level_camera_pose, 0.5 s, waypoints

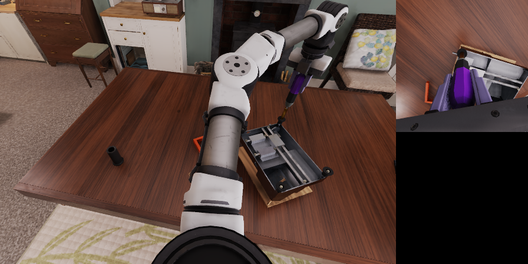R 354 383 562, 2 100 2, 74 0 -67, 29. Base. Head 11 48. Camera 694, 0 74 67, 100 0 0
R589596391502600502574500433029 B500500500 E500500

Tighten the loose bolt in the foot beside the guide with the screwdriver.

R589596391500600500574500433017
